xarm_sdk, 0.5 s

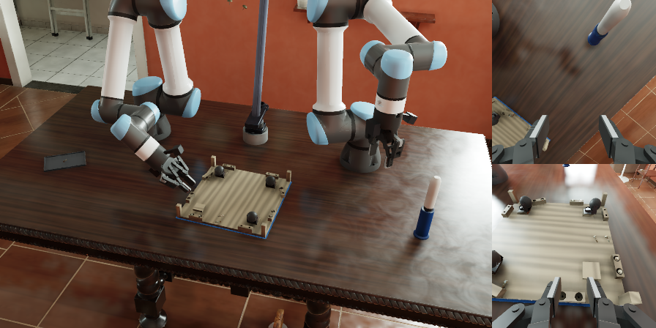R 456 -124 78, 2 75 -66, 100 -2 0, 35. L 469 469 296, -1 0 -100, 77 64 -1, 63. Camera 1724 400 1075, -80 -20 -56, -25 97 1
right.set_servo_cartesian([456.3, -123.8, 77.6, 179.8, -48.8, 88.8])
right.set_gripper_position(352)
left.set_servo_cartesian([469.2, 468.5, 295.6, -179.7, -0.4, 129.8])
left.set_gripper_position(625)

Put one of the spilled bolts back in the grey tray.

right.set_servo_cartesian([486.6, -66.5, 85.2, 179.7, -29.0, 95.6])
right.set_gripper_position(256)
left.set_servo_cartesian([469.2, 468.4, 295.6, -179.7, -0.4, 129.8])
